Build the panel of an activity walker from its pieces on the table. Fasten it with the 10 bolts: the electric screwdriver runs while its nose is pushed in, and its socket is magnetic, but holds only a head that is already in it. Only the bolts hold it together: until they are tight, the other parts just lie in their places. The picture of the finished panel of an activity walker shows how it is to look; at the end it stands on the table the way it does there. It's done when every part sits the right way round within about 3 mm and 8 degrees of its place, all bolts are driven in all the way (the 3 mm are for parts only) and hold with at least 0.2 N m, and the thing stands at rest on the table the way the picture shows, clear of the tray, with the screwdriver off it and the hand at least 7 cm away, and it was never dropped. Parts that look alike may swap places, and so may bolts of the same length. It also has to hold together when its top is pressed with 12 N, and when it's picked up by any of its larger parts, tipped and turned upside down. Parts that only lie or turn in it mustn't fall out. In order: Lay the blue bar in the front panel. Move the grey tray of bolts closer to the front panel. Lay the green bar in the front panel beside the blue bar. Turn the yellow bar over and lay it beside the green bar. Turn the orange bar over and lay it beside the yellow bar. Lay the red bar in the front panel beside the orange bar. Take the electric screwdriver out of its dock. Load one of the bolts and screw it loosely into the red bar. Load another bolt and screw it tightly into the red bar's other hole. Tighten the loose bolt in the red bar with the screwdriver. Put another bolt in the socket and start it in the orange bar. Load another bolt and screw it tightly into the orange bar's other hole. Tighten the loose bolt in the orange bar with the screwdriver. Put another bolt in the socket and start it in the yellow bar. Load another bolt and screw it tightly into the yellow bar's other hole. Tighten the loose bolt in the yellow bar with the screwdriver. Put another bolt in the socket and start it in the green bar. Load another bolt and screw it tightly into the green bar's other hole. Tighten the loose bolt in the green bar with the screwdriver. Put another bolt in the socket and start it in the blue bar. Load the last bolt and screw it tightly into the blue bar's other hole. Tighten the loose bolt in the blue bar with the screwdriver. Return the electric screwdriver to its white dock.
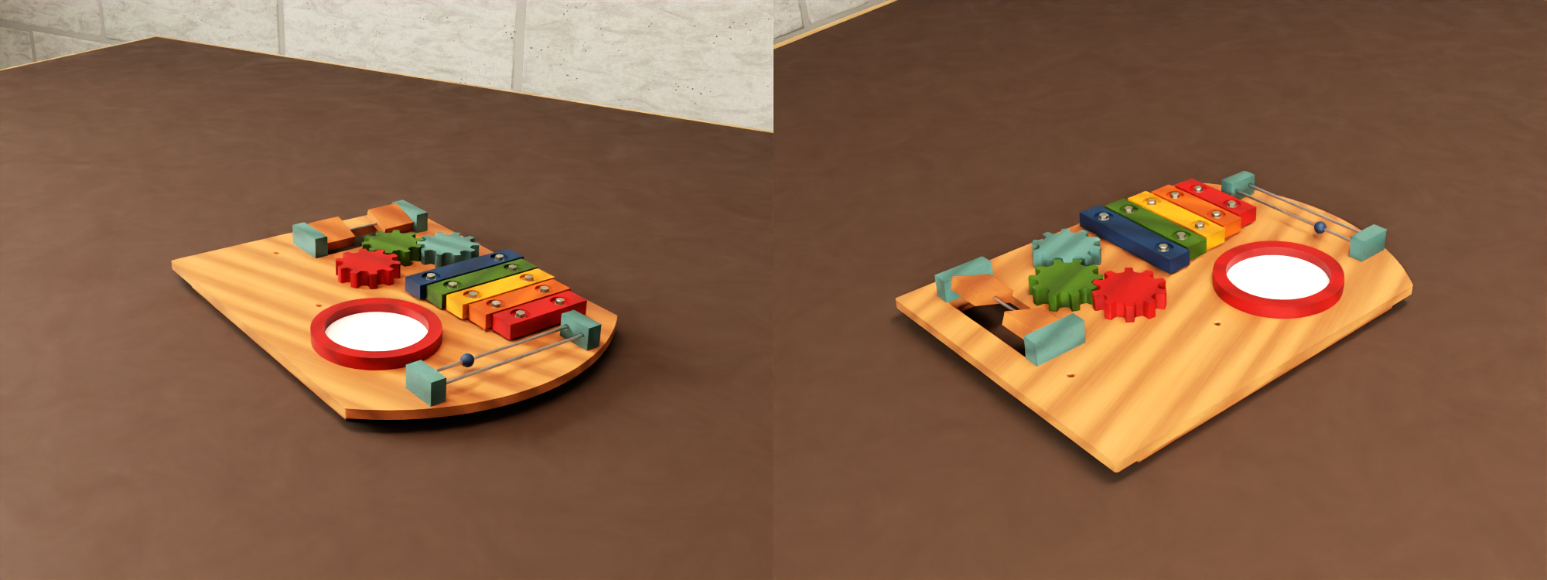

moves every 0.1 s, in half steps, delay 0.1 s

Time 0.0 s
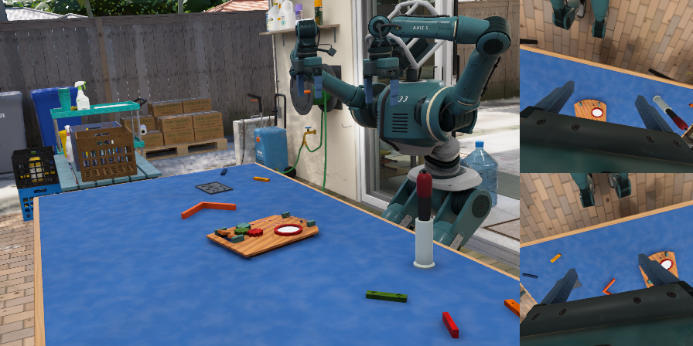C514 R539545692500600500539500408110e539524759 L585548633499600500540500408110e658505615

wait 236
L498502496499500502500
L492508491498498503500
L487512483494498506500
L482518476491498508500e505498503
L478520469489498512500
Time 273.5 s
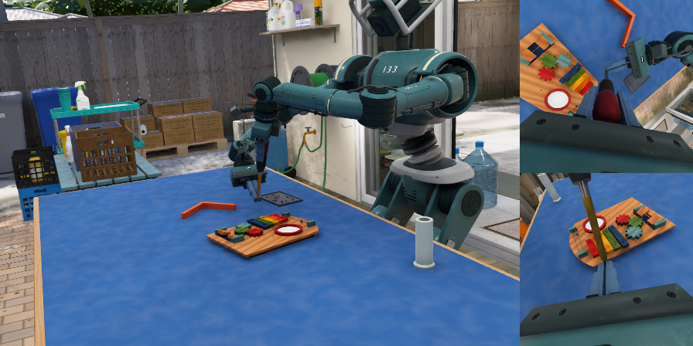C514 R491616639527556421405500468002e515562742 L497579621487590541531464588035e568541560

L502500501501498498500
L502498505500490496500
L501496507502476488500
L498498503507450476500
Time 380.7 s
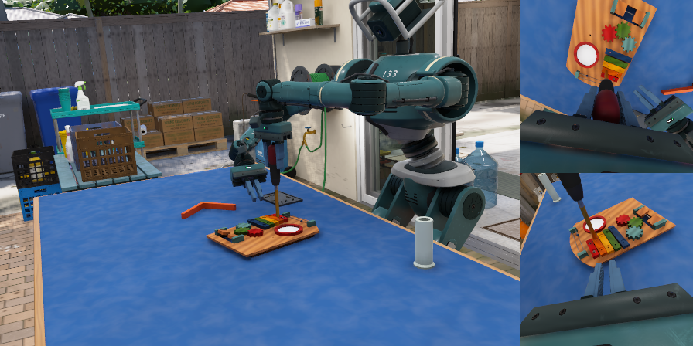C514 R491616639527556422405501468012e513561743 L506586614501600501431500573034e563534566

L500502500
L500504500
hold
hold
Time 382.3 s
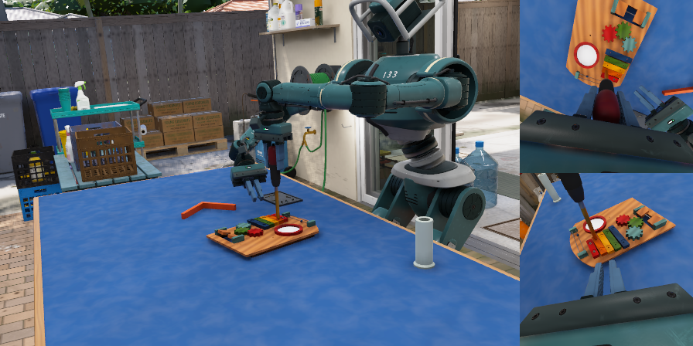C514 R492616639527556421405501468012e513561743 L506586614500600501431500573034e563536566

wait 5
R499500497
R495500485 L499506502
R488500468500500500503 L499510502
R484500452 L499510502
R480500443502500501494
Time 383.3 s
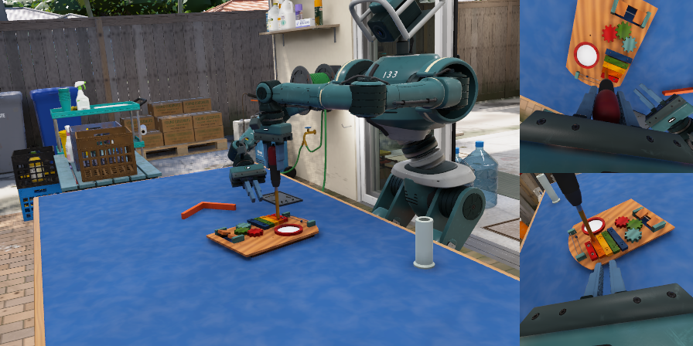C514 R490616636527556422405501468015e512561740 L506587614501600500431500573034e563536566

R476500436 L500508500
R475498435
R475498435
R475498435 L500508500500500500500
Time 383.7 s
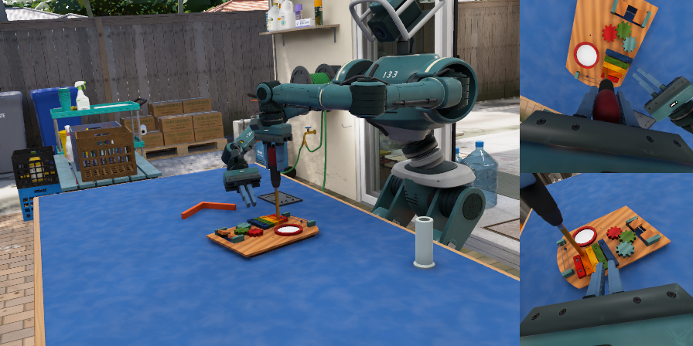C514 R486615623527557422405501468008e509562727 L506587614501600501431500573034e563536566

R477504439502500501500
R480512445
R486526460
R491534474
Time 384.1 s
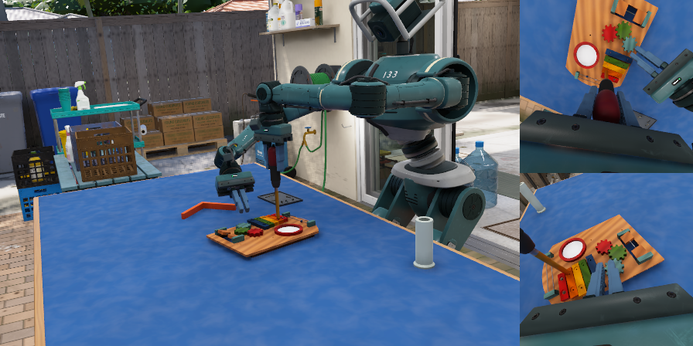C514 R481616610527557423405501468008e509564711 L506587614501600500431500573034e563536566

R495530485
R496522491
R496516495
R497510498
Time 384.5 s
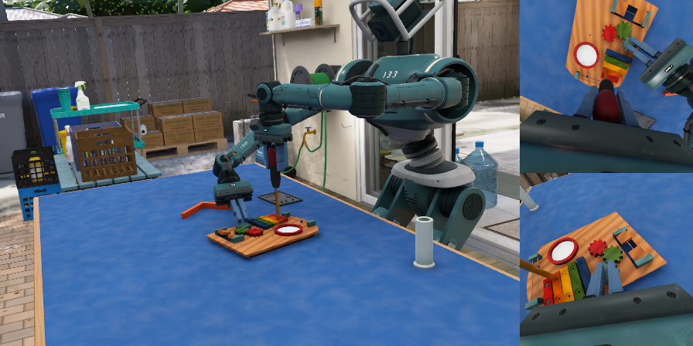C514 R480622606527557423405501468008e510567704 L506587614501600500431500573034e563536566

R498508499
R500510500
R501514503
R501518503
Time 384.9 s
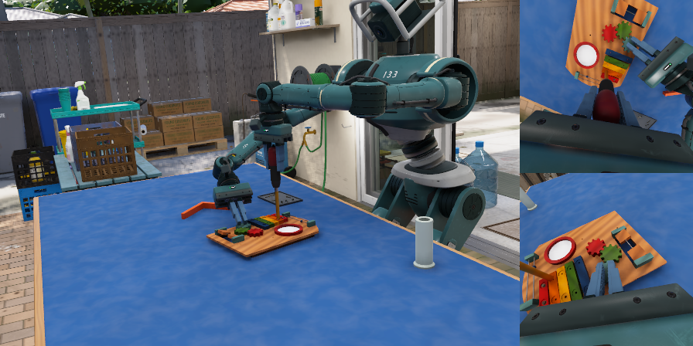C514 R480623606527557422405500468008e511568703 L506587614500600500431500573034e563536566

hold
hold
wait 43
L498504499
L498496499
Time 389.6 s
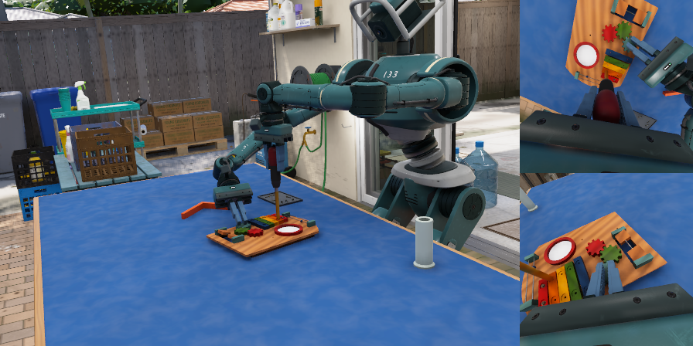C514 R480623606526556421405500468008e511569703 L506587614500600500431500573034e563536566

L498486499
L498474499
R501512507 L498462499
R500494509 L499464502
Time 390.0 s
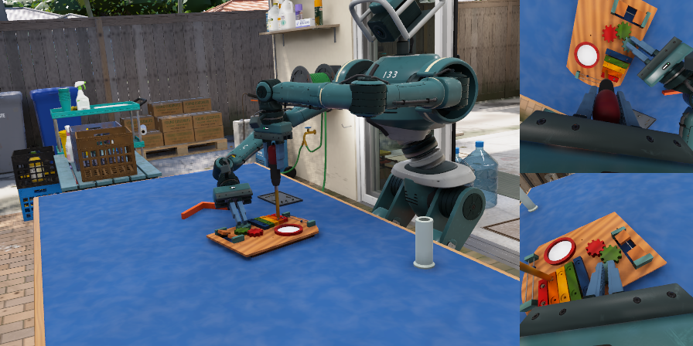C514 R480623606527556421405500468008e511569703 L506585614501600501431500573034e563535566

R495472520503500502500 L499470502
R488452546502500504500 L500482500
R484452576506494510500
R497472595513482526500e487450584
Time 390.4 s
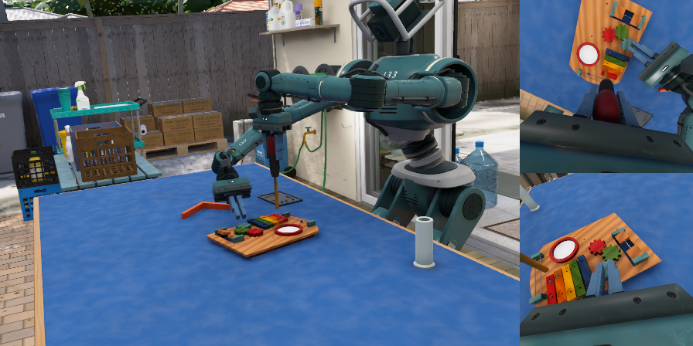C514 R479618610526558422405499468008e509565710 L506579614501600501431500573034e563532566

R512490601517470542500
R522504607521460551500
R526510609526452552500
R527510610529448551500
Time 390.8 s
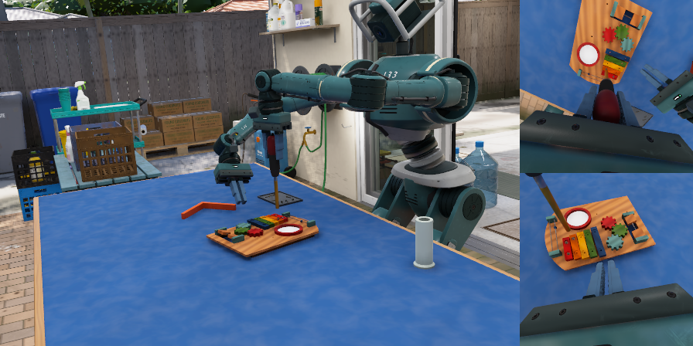C514 R480614631522572434415480450008e507555728 L506579614501600501431500573034e563532566

R527508610531446547505
R526508612533444544500e513454554
R526506612533440539500
R528506613534438533497
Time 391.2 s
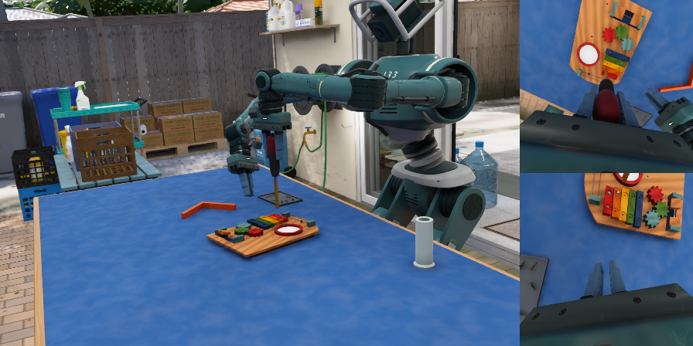C514 R485616654514590458450470419013e510545741 L506579614501600501431500573034e563532566

R530508614536438530500
R528510613538438526508
R525512606535442520500e520480537
R519520591528456511500 Le500506500
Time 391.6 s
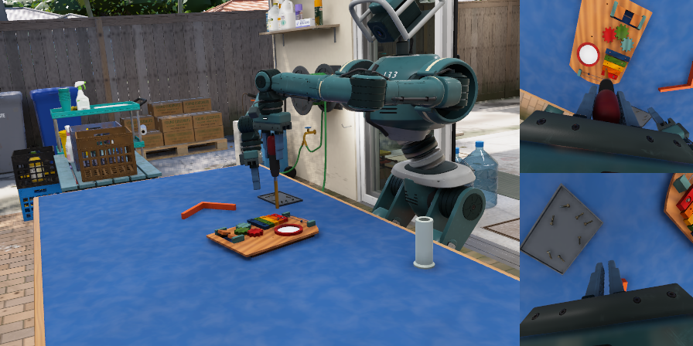C514 R491617677505599485495485401011e514540752 L506579614501600501431500573034e563532566

R516530573519470506500e517500526
R513538551
R509530528503496502500
R507520516
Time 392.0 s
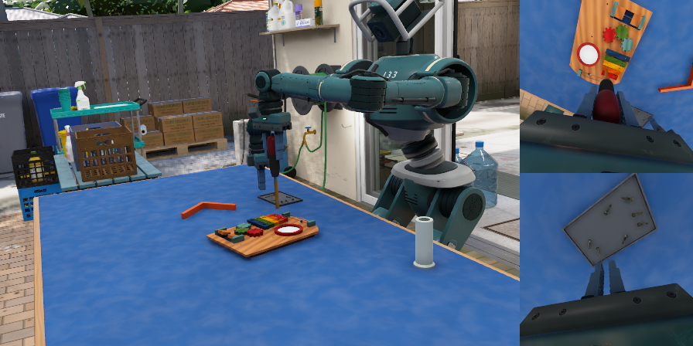C514 R494622692500600499519499402011e518539758 L506579614501600500431500573034e563532566

hold
hold
hold
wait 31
R500502500500500500503
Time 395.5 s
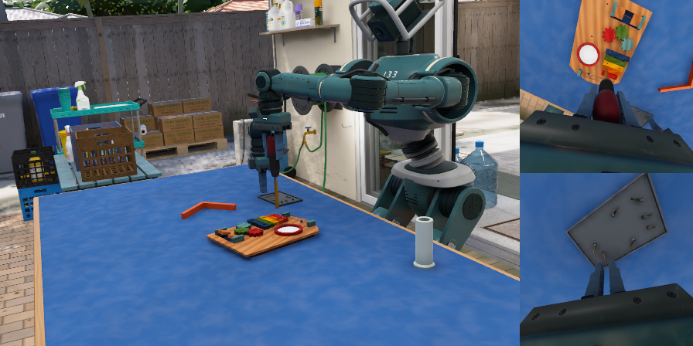C514 R495625694500600500519500402011e519540759 L506579614501600501431500573034e563532566

R502504501500494500500
R503506502500488500495
R503508502500484500500
R503510502500484500500
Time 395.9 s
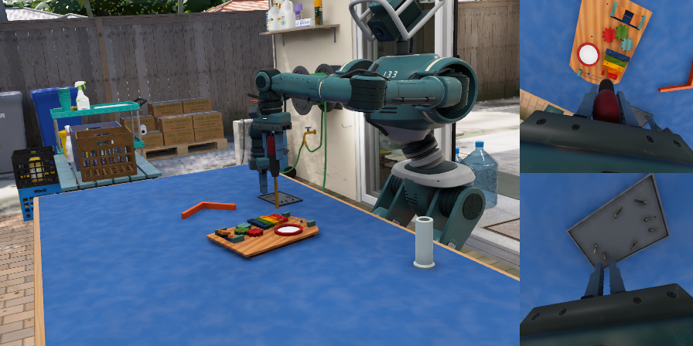C514 R495626694500600500524500403008e519540759 L506579614501600501431500573034e563532566

R504512500500484500500
R504510500500486500500
R502510501500490500500
R500510500
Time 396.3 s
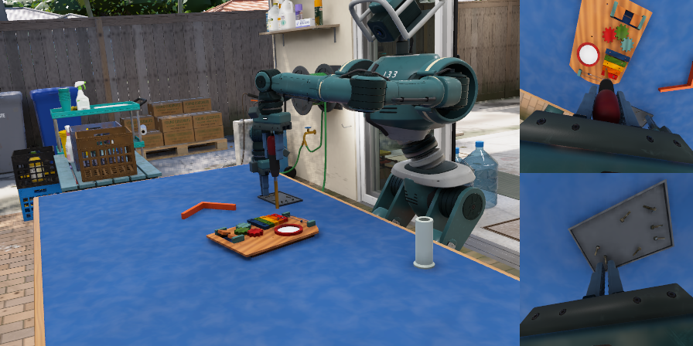C514 R496628694500600500534500406008e519541758 L506579614501600501431500573034e563532566

R500510500
R501510498
R501508498
R500506500
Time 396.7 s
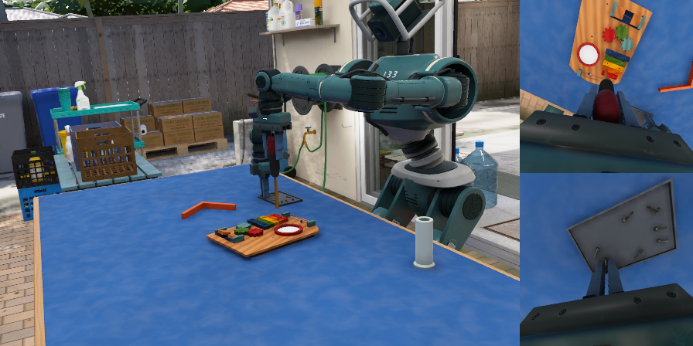C514 R496630694500600500535500406008e518542758 L506579614501600500431500573034e563532566

R501506503
R501506503
R500500500
hold
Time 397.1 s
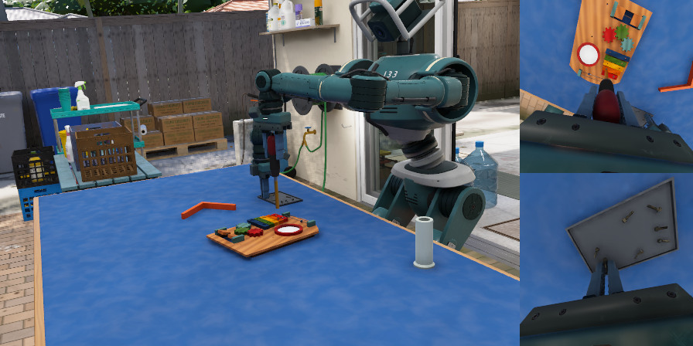C514 R496631694500600500535500406008e518542758 L506579614501600501431500573034e563532566

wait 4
R502500501500500500492
hold
hold
hold
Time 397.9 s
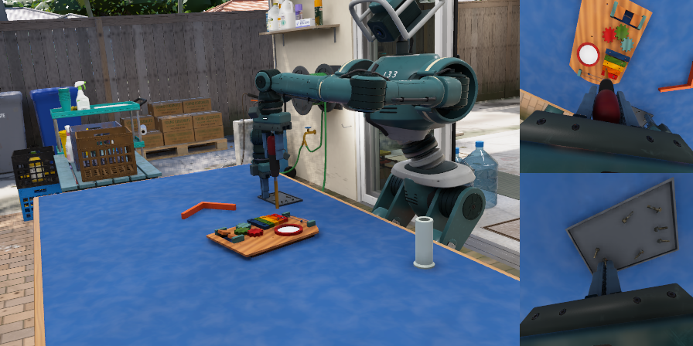C514 R496631694500600500535500406002e518542758 L506579614501600501431500573034e563532566

hold
hold
hold
hold
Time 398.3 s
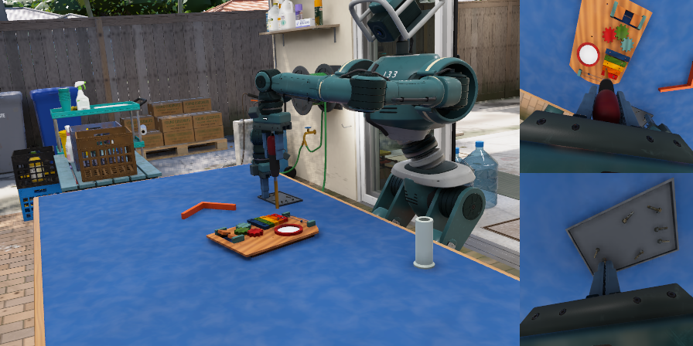C514 R496631694500600500535500406002e518542758 L506579614501600501431500573034e563532566

hold
hold
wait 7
R500496500498502499500 L500498500502502501500
R499482497490516497500 L499496502503512502500
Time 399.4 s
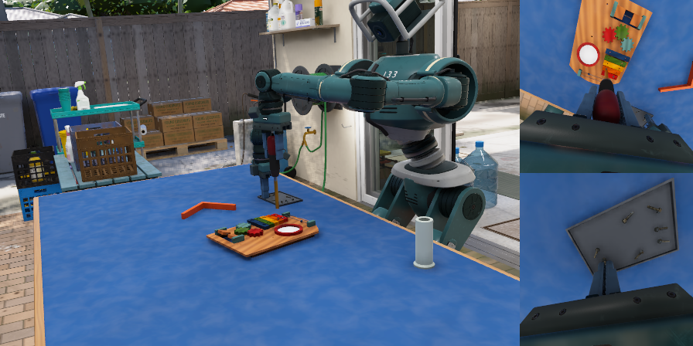C514 R496631694500600500535500406002e518542758 L506579614501600501431500573034e563532566

R499464490482534492500 L496494502510522503500
R499452469472550484500 L495492502513534505500
R497450448468560480500 L495492502516542509500
R496458434466566474500 L494492503516546512500
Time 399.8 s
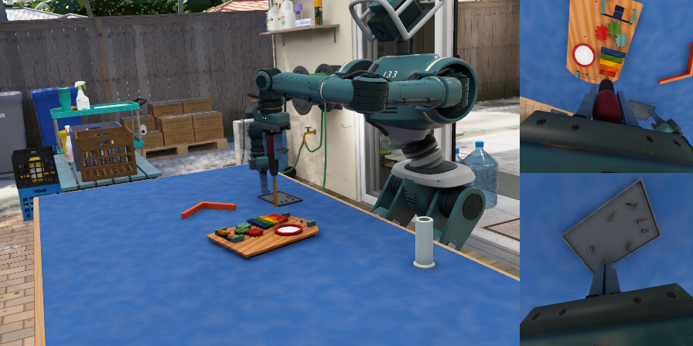C514 R496624692505599488514487402002e521541762 L505578614499600506443494582034e564534565

R494468425467566470500 L492490502518546513500
R490480421468564463500 L492490502517546514500
R486490419470560460500e481512473 L493492501516546516500
R487492414472558456500 L492490502515546518500
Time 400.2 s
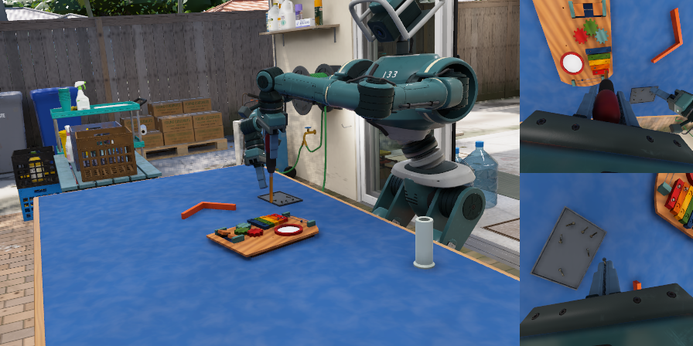C514 R495617677514591461464468412002e520543761 L504577614494598520474479594034e567537561

R485492413472558452500 L492490502514544520500
R485494413474554448500 L493492505515544522500
R486496416475550447500 L491494508515542522500
R488496415477544443500 L490500513512536519500
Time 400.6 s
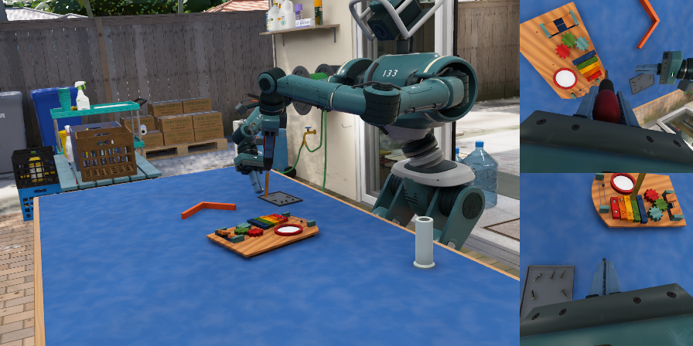C514 R492616659522575438423475442002e516548753 L502575615489594533509468594034e569540558

R491496419480538447500 L491504520508528514500
R500502431487524465500 L492508523
R506506448495512485500 L493510521501504503500
R506504473
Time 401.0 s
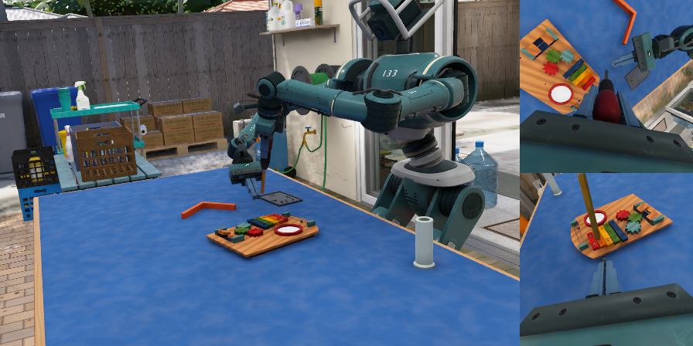C514 R490616642527557422406500467002e513557744 L500576619487590541531464588034e569543558

hold
L502498501502500501500
hold
hold
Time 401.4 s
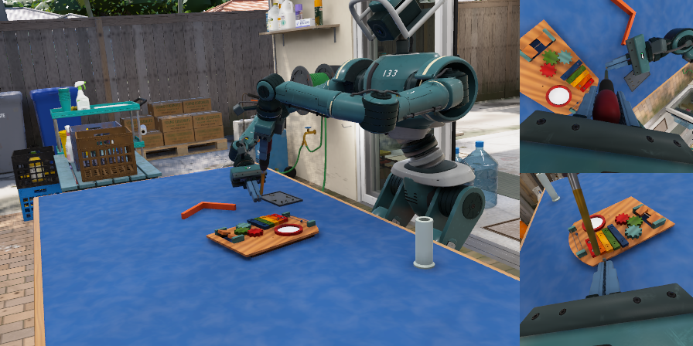C514 R491616639526556422405501469002e512558742 L499577620487590541531464588034e569544559

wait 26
L497498501
L488502500
L482504499
L486506501
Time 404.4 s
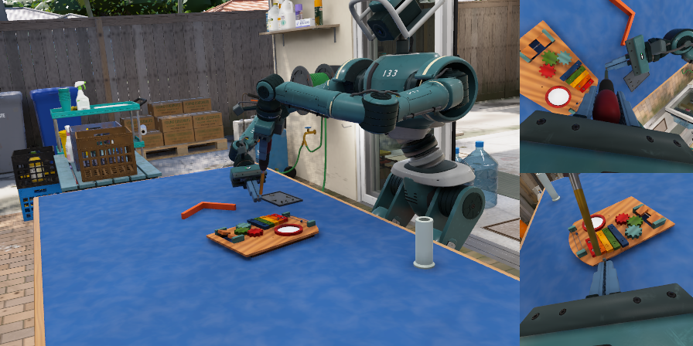C514 R491616639526556422405500468002e512557742 L498577620487590541531464588034e568544559

L494506503
L497502505
L499498506
hold
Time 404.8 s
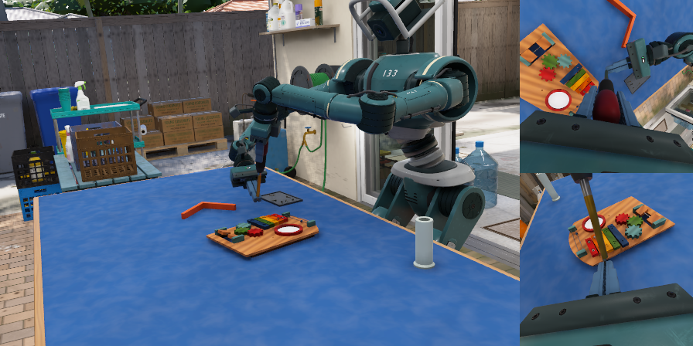C514 R491616639526556422405500468002e512557742 L496579621487590541531464588034e567544561

L503498502
L505500496
hold
L502500497
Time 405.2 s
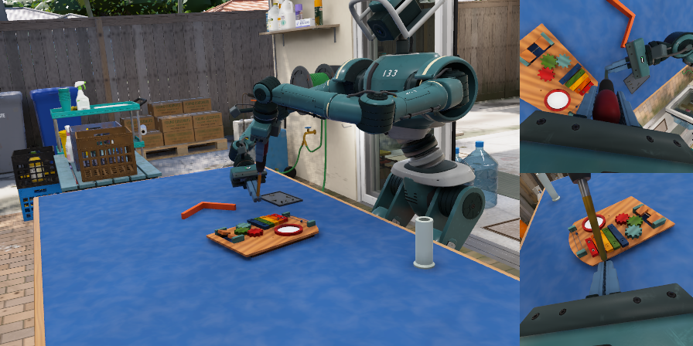C514 R491616639526556422405500468002e512557742 L497579621487590541531464588034e567544561

L501498503501498498500
L500496504501490494500
L499496506504476489500
L497498501508450477500
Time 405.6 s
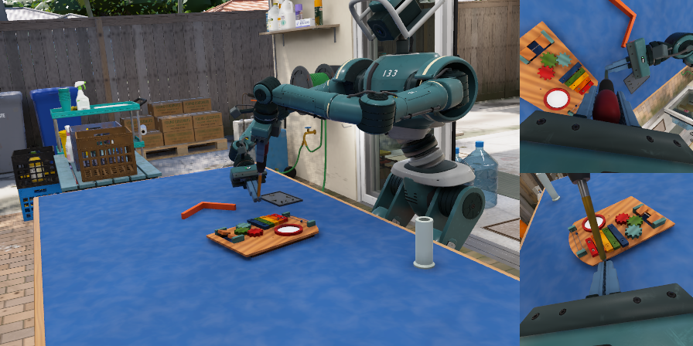C514 R491616639526556422405500468002e512557742 L497579621487590541526463589034e567544561

L499502497512428467500
L499502497513416461500
L500500500512414459500
L500500500513412457500
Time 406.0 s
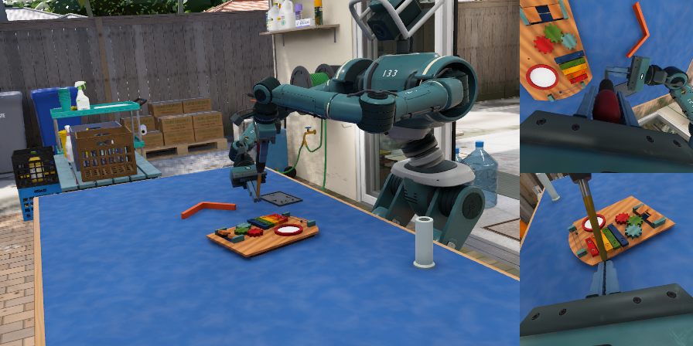C514 R491617639526557422405500468002e512557742 L497579621487590542478456587034e567544561

L500500500515412458500
L500500500514412460500
R501498498 L500498500514422464500
L500498500507454479500
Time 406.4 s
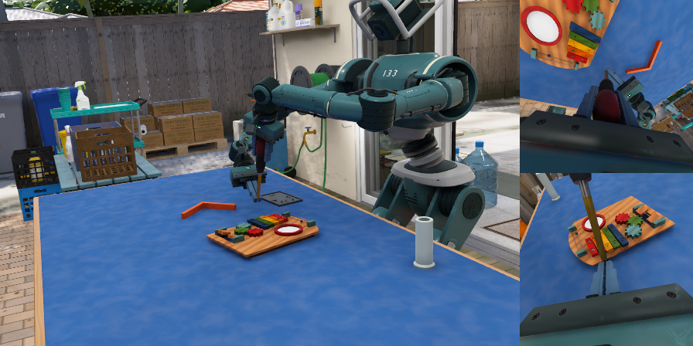C514 R491616639526557422405500469002e512557742 L497579621487590543420465550034e567543561

hold
hold
L500500500502500501500
hold
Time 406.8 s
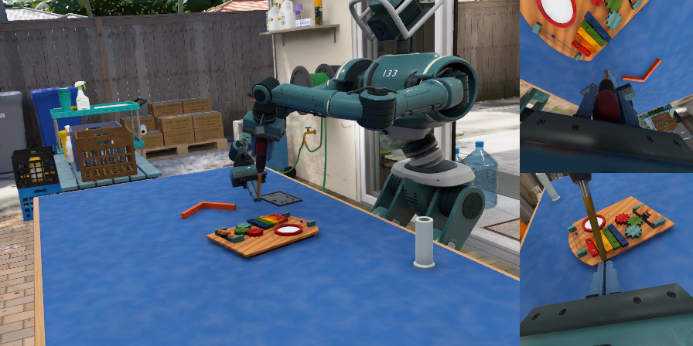C514 R491616639526557422405500469002e512557742 L497579621487590543409472531034e567542560

hold
hold
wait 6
L499500502499510506500
L499500502494538519500
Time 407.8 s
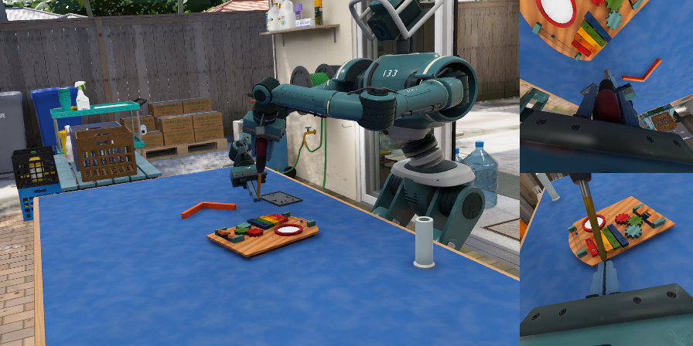C514 R491616639526557422405500469002e512557742 L497579621487589543409472532034e567542560

L499500502491564532500
L499500502489574535500
L499500502489576535500
L499500502488576537500
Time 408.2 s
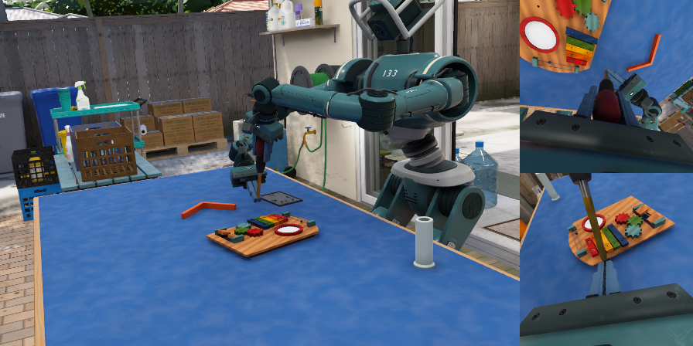C514 R491616639526557422405500468002e512557742 L497579621488590542446459573034e567543561

L499500502490576538500
L500498500491576536500
L500498500491564532500
L500498500495536518500
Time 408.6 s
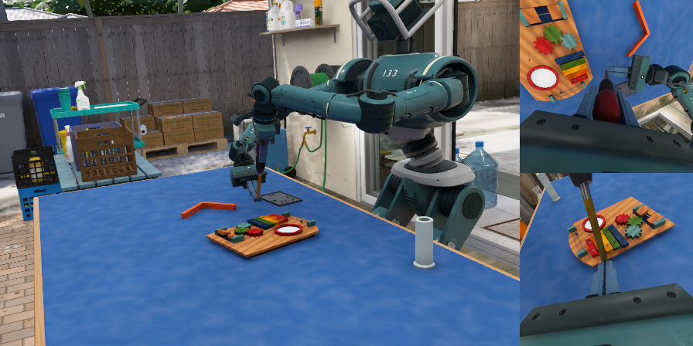C514 R491616639526556422405500469002e512557742 L496579621488590542495457590034e567544561

L500498500499512506500
hold
hold
hold
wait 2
